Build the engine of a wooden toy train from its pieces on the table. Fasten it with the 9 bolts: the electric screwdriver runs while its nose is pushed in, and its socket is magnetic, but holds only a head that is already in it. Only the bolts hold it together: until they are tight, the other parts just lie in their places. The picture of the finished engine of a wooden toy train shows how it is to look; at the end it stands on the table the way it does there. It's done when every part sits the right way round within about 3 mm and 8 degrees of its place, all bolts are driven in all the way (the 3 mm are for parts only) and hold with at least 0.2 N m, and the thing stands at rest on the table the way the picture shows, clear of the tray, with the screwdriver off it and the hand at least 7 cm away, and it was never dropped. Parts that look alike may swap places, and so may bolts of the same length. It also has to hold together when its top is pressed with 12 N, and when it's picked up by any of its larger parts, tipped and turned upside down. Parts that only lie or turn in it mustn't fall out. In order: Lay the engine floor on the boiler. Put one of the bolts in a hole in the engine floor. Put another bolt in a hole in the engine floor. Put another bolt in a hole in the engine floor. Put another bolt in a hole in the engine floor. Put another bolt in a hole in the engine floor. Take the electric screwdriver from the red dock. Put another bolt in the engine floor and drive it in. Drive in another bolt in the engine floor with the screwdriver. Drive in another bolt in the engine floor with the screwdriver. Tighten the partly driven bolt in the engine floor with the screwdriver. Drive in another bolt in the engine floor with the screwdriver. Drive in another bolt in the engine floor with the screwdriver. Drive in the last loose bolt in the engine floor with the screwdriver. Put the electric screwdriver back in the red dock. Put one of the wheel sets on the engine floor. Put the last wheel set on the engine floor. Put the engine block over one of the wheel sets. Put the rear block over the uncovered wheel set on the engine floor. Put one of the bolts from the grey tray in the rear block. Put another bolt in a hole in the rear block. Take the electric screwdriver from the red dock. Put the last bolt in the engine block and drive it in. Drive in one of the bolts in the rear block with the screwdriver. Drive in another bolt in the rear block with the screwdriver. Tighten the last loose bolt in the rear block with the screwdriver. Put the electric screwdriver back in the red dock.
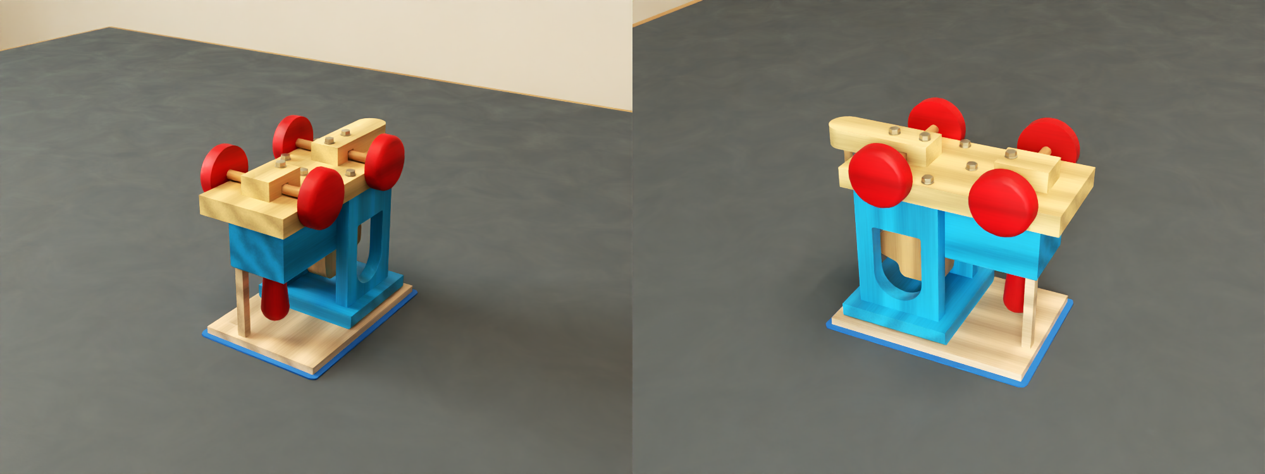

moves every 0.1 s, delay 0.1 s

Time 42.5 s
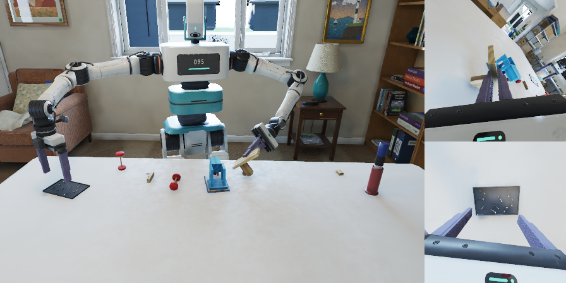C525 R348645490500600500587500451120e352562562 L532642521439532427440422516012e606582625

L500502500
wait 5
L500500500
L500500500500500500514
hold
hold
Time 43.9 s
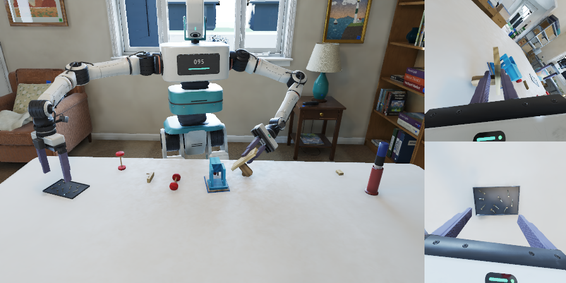C525 R348645490500600500587500451120e352562562 L532643521439532427440422516026e606582625

hold
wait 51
L501499502
L503498505
L506497508
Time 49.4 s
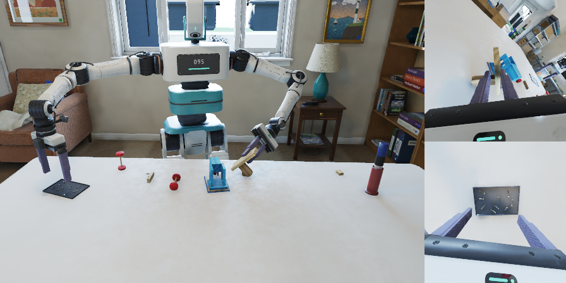C525 R348645490500600500587500451120e352562562 L532643522439532427440422516026e606582625

L509495511
L511492513
L513489515
L514484516500500501500
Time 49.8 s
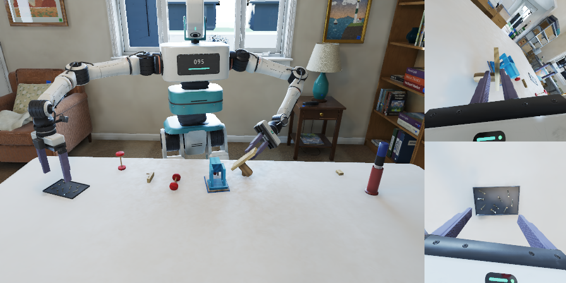C525 R348645490500600500587500451120e352562562 L537639528439532427440422516026e608576632

L513477514501498502500
L508468508502496503500
L503460502503495505504
L499454497504493507500
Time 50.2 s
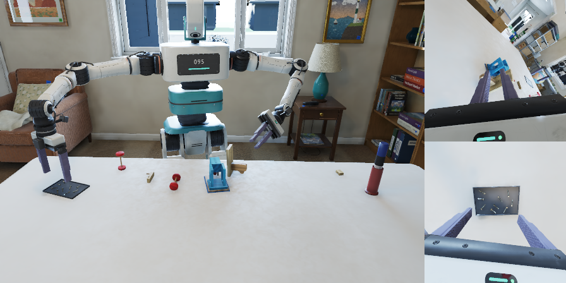C525 R348645490500600500587500451120e352562562 L541626532442531425443418511026e610567640

L498456495505493507508
L498469495504494506500
L499480495503496505500
L499485496503497504500
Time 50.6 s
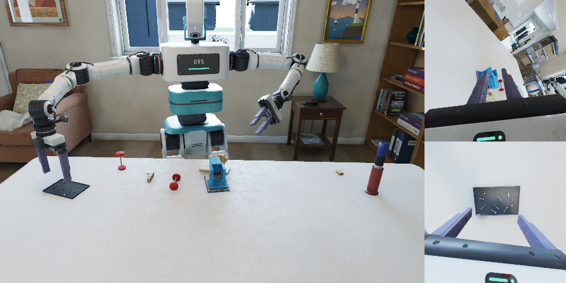C525 R348645490500600500587500451120e352562562 L540611530446531422450413500034e610563644

L499485495503497504500
L498485496504498504500e501489496
L498485496504498504515
L498487496504498503500
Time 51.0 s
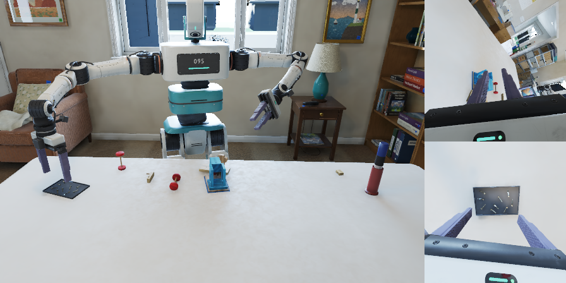C525 R348645490500600500587500451120e352561562 L540604528448532421456411494034e610559643

L498491496506498503500
L500489495506497503500
L500489496506497503500e499485495
L499491497506497503500
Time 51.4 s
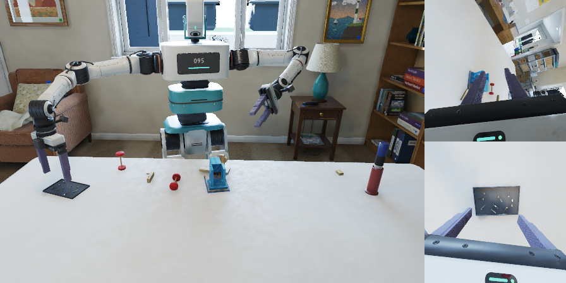C525 R348646490500600500587500451120e352561562 L539600526449536422460410484049e610552640

L499491496506497503500e499491496
L498490496508498503517
L497491494514497502500
L496492492521496502515e495473476
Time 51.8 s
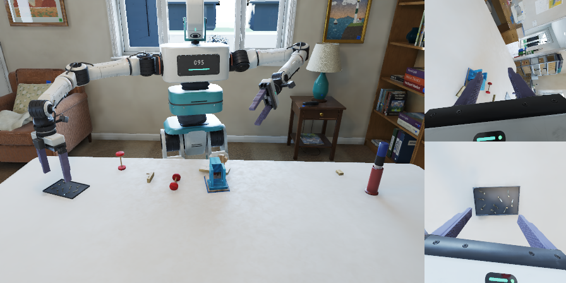C525 R348645490500600500587500450120e352562563 L538596524451545426465412469066e609545636

L494498491525496500500e493476467
L493506493529496497511e490477457
L495513494530495493500e485479450
L497518496530495490507
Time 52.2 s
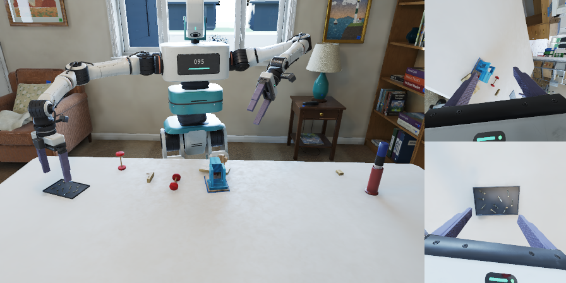C525 R348645490500600500587500451120e352562562 L536598521459575448465434434093e605534618

L498524497529494488500
L499529498528492487504
L499535500527491487500
L500539501525490489500
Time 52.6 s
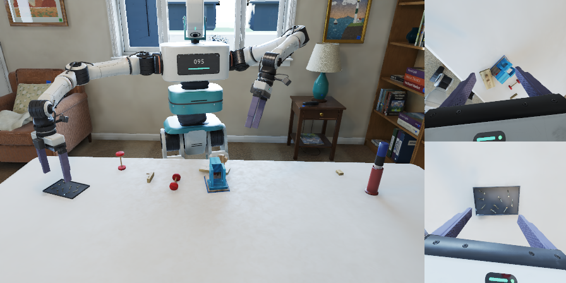C525 R348645490500600500587500451120e352562562 L535611520478596483465476409104e589526593

L500539501519492491500
L500535500512494493500
L499530499506497496500
L499527499502499498505
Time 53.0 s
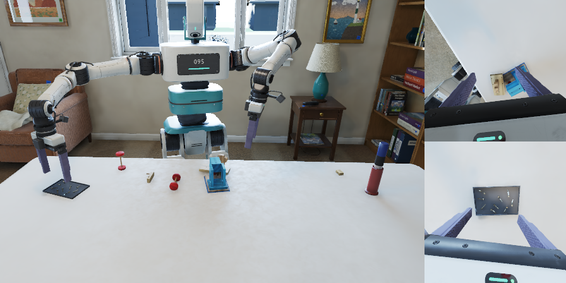C525 R348645490500600500587500451120e352562562 L535625520489599503473500404104e579531580

L499521500e501515495
L499514500
L500507500499500500496
hold
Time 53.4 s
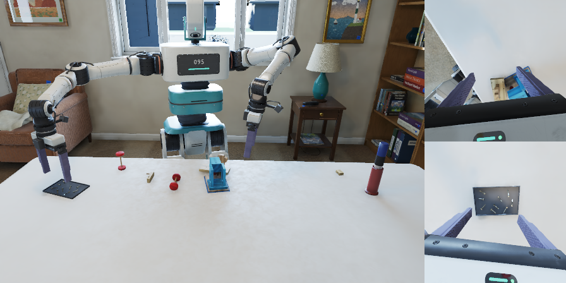C525 R348645490500600500587500451120e352562562 L535633520490599503473500404109e578537577

hold
L500500499500500500507
hold
hold
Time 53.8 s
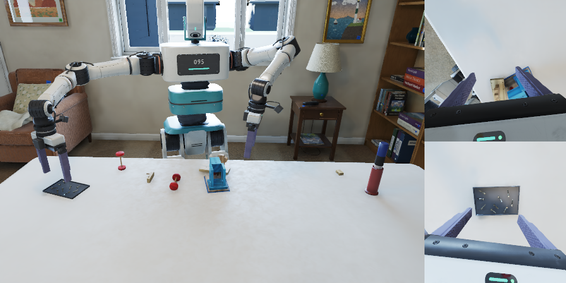C525 R348645490500600500587500451120e352562562 L535633520490599503473500404105e578537577

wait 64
R501500500
R506498501500503499500 L506499498499501500500
R512495502499506497500 L514498494498502499500
R523489504499510495500 L527496488496503496500
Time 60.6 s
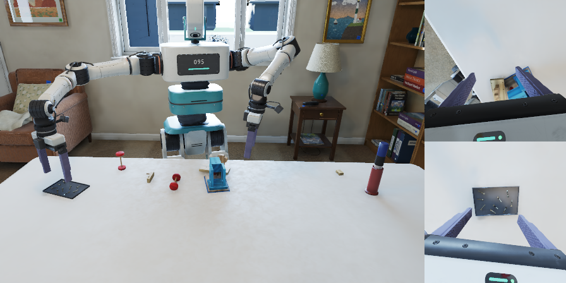C525 R350645490501600500585499448120e351562564 L536633519490599502472499404106e579537577

R534485506499514492500 L539495484495504494500
R543483507499517491500 L545493481494505494500
R547483508501519491500 L547492479493506493500e513507509
R549485509503519491500 L548492478493506492500
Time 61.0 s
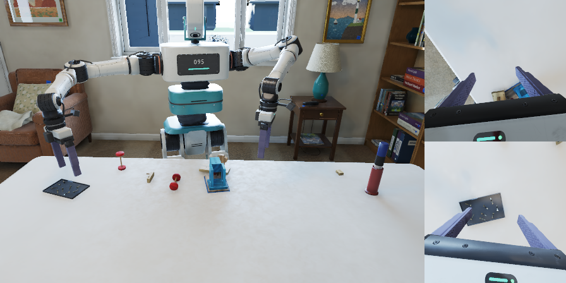C525 R366638493512599497571489430120e348560568 L553630512498600495466494406106e584538581

R548487510505519492503 L548493478493505492500
R548489510507519494500 L547492478493505492500
R548491509508519495500 L548492478494506492500
R548492509509519496500e508497487 L549492477494506492500
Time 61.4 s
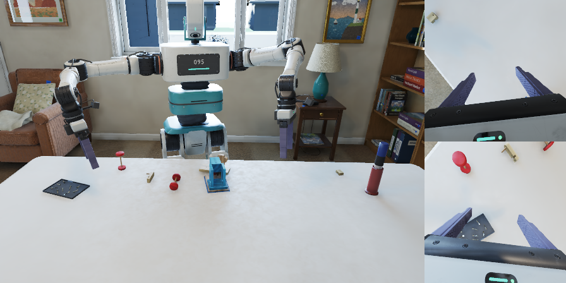C525 R387633497521598500546490412120e349560567 L574626502509598484456490411106e587540583

R547494510511519497496 L548492478493505491503
R547495511511519498500 L548492482493505490500
R547495511511519498492 L548493488494506490495
R548494511512520499500e515497480 L549490495493507489500e514505516
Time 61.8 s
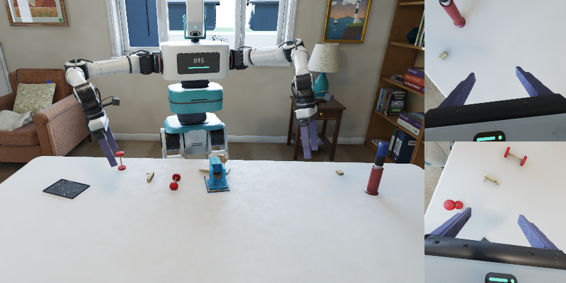C525 R408630501525596508519503402123e354560560 L596623494520595474447488416109e589541584

R547495511513520501493 L551489502492507488489e521508524
R546495511513520502500 L551487506492507488500
R546496512513520503500 L551486508493507487496
R546498512513521504500 L551488509494506486500e519508527
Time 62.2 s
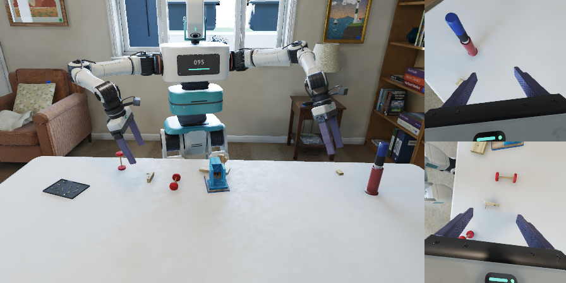C525 R429628506527595518488522403113e363559549 L618618495532587462436490424093e598543596

R546500511514521506500 L551490509494506486497
R547501511513521508500 L549493507494506487500
R546502511513521510496 L544495504495505489500
R546502510512522511500 L535501500496503492500
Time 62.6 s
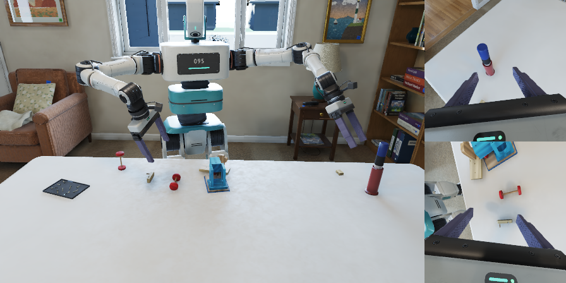C525 R449628511524593529455537419113e378558538 L640614499544575451428497431091e603547605

R546503511512522511495 L525508495498501495500
R546504512512524512505 L516511493
R546505513512525512490 L507509493
R546505513511526513500 L503505496
